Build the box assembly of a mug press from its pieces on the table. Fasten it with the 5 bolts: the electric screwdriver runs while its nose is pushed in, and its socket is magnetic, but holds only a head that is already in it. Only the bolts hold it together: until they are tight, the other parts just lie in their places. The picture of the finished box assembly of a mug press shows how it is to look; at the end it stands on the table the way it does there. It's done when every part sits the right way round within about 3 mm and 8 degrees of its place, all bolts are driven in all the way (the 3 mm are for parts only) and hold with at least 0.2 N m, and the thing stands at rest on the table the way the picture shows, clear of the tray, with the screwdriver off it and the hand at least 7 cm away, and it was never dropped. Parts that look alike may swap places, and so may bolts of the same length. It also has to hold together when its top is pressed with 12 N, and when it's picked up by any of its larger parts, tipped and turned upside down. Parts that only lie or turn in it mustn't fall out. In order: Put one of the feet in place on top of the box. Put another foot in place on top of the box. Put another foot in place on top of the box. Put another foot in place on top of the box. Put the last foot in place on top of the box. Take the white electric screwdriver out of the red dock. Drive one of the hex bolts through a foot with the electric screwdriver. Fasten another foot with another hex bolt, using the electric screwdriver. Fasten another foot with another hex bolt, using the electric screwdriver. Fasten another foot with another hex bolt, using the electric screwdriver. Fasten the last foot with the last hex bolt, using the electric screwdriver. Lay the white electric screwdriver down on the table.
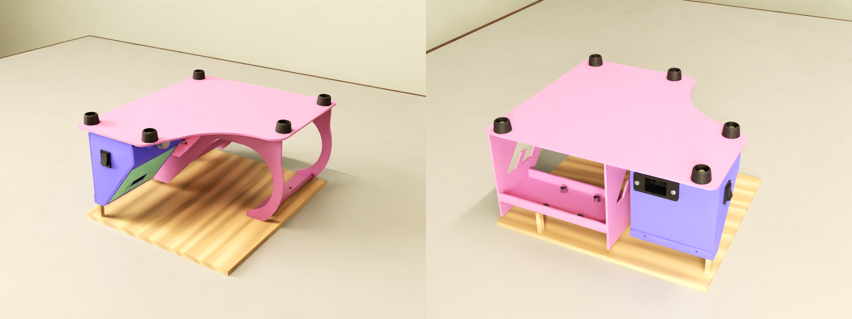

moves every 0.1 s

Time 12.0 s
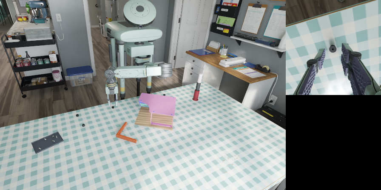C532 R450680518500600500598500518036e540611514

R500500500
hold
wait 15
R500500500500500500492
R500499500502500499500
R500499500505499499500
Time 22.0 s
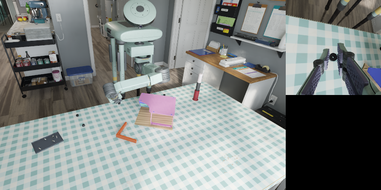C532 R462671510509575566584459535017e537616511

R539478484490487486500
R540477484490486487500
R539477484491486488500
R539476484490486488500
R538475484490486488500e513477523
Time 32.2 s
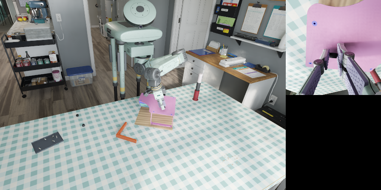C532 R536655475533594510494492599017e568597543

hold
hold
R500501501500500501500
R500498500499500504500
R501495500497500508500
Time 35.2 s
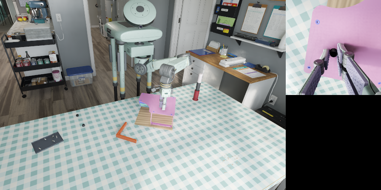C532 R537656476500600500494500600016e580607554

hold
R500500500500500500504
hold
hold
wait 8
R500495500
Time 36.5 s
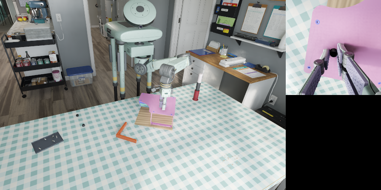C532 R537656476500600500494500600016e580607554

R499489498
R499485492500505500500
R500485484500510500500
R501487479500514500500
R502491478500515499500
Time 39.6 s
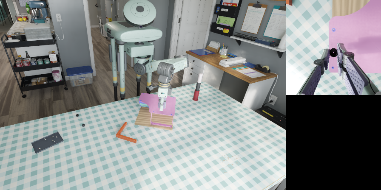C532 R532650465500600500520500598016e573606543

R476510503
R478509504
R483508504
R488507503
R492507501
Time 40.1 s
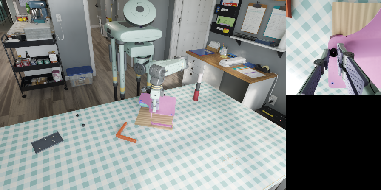C532 R523654467501600500520500598016e572607541

R497507500500500500515
R500505500500500500512
hold
R500500500
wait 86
R500499500
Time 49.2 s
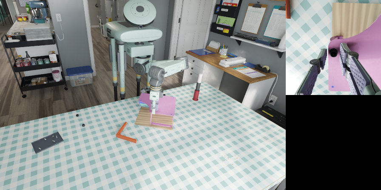C532 R522656467500600500520500598028e572608541

R500495500
R499489500
R495483501499498501500
R489480501498495502500
R478481503498491504500
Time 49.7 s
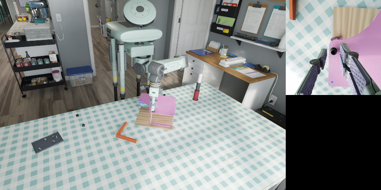C532 R521651467499600499517501598028e571605541

R467485505497488506500
R457491506496486507500
R453498506497486508500e498510490
R451501506497486509500
R451503506497486509500e496508490
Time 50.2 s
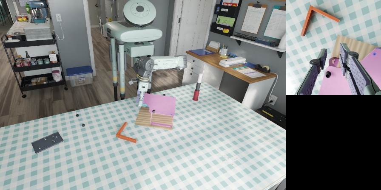C532 R498646471487599491491507599028e569606538

R451502507497486509500
R451502507498487510500
R451506507498488510500
R452510507498489509500
R452515506498489510500
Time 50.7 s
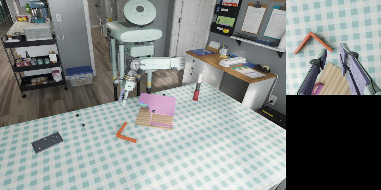C532 R471649476474595483466508594028e564605533

R455519505498490510500
R456520506498490510500
R454520508499490510500
R455519508499491510500
R454519507499491511500
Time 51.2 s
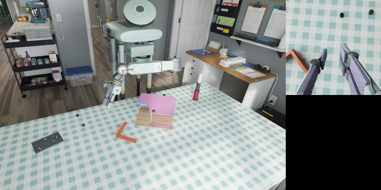C532 R447659481462589475448501585028e556606525

R452519507499491511500e480508481
R452520507499491511500e478522475
R452520507499491511500e476525475
R452520507500491511500
R451520507500491511500
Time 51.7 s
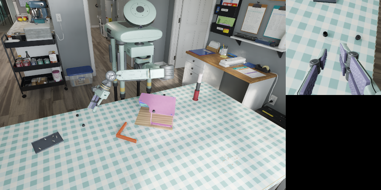C532 R421669486450580468435489575028e542615514

R454519506500492511500
R455519505500493511500
R460516504500493510500
R468513503500495508500
R476511502500496507500
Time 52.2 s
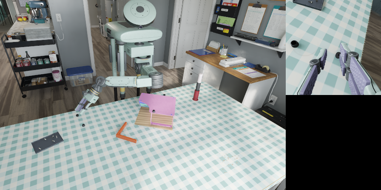C532 R398678490440571462429475566028e525626505

R484509500500497505500
R488507501500498503500
R493503501500499502500
hold
hold
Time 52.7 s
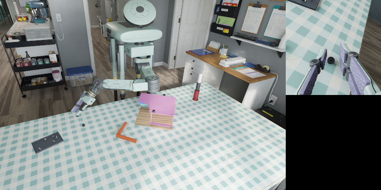C532 R393681490438568461428471563028e521632504

hold
hold
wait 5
R501503500
R502508501
R502511502
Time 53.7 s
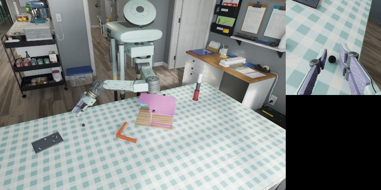C532 R393683490438568461428471563028e521633504

R501510502
R501506501
R500502501
hold
R500500500500500500483
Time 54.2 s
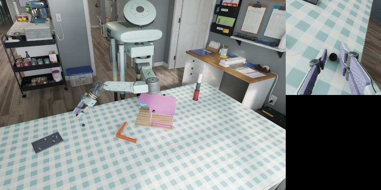C532 R394685491438568461428471563028e521635504

hold
R500500500
hold
hold
hold
R500500500500500500490
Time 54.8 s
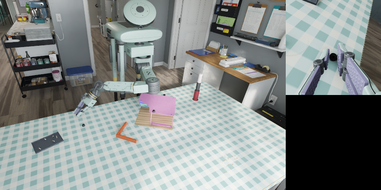C532 R394685491438568461428471563017e521635504

hold
hold
hold
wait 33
R500497500
R500491500
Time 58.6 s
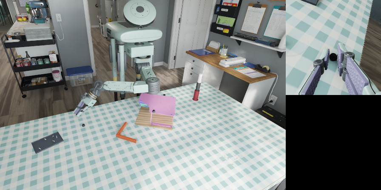C532 R394684491438568460428471563017e521635504

R505487500500500498500
R512484500501501496500e508478504
R523482500501503494500
R533481500502504491500
R539482499502505489500
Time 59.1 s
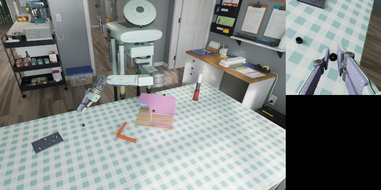C532 R405675490444574464428478566017e528623507

R543481498503506488500
R545481497503506487500
R546481497503506487500
R546481497503507487500
R546480498504507488500
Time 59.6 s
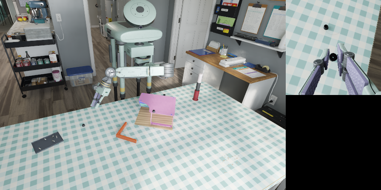C532 R429665488459587473433491574017e543611516

R547479499504507488500
R547478500504507488500
R546479500505507488500
R544481500505507488500e512500508
R545481499505508488500e511506505
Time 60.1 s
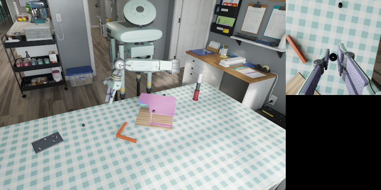C532 R454653487475595483443499582017e554607524

R545482500505508488500
R546483500505507488500
R548484499506507488500
R550489498506508489500
R551494498506509489500
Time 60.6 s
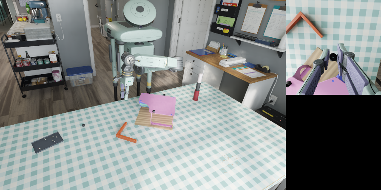C532 R479645486493600494456502590017e561606530

R553498499507509489500
R553500499507509489500e511495514
R553501499507509490500
R554502501507510490500
R549505502507509491500
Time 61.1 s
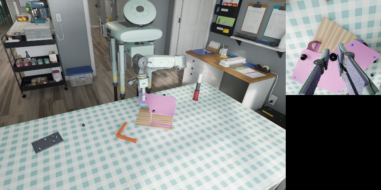C532 R508645485511599506472497596017e568605537

R542508501507508491500e507499510
R532512500506507493500e504496508
R521516500504505495500
R512516500503503496500
R506514499502502498500
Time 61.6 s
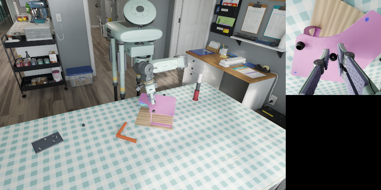C532 R520653485522597513481491598017e570605540

R502511499
R500509500
R500506500
R500503500
R500503500500500500500
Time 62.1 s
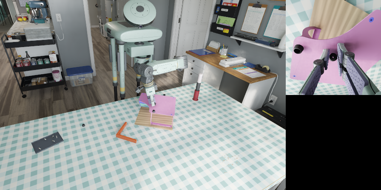C532 R521655485523596513481491598017e571607540

hold
hold
R500503500500500501514
R500503500500500501513
hold
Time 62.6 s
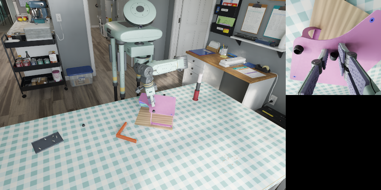C532 R521656485523597513482492598023e571607540

hold
hold
R501499500501501503500
R501496500502502508500e505501507
R502494500503504517500e511502515
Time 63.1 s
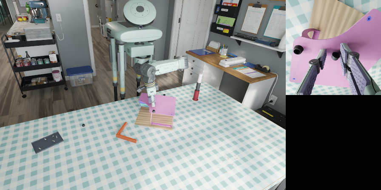C532 R521655485515598515485488598030e572607541

R502494501504506527500e517512519
R504497501504507533500e521521521
R506499500503508536500e520529519
R506499499502507534500e517528516
R505500499501506531500
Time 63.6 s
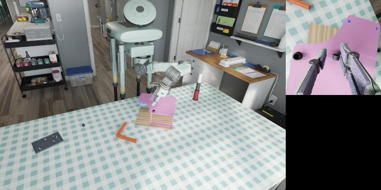C532 R523653485465591524507477597030e582618550

R503500500500505525500
R502501501500503517500
R500501501500501508500
R500501500500500503500
hold
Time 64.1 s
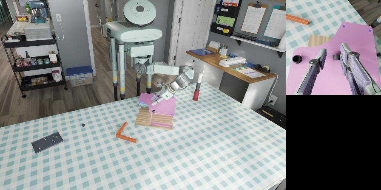C532 R524653485442577527517479596031e585629552

hold
hold
hold
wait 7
R500501500500501500500
R501501503500502500500e500497501
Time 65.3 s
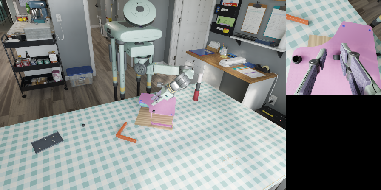C532 R524653485443577528518479596030e585629552

R502500505500503500500
R502499505499504500500
R502499504
R501500503500502500500
hold
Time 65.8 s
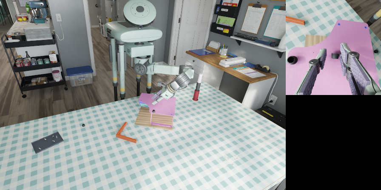C532 R525653488445578530523479595030e585628553

hold
hold
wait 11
R500502501500503500500e499498499
R501504503500506500500e498495497
R501505503500507500500e498493497
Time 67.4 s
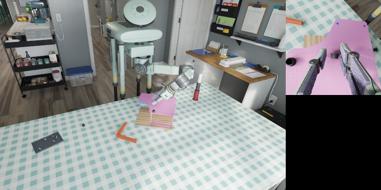C532 R525654488446577533527479594030e584628552

R501504503500506500500
Re499495499
hold
R500500500
R500500500500500500481
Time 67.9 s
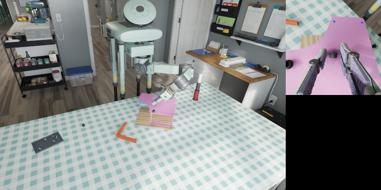C532 R526655489448577536532479592030e584626551

hold
hold
hold
hold
hold
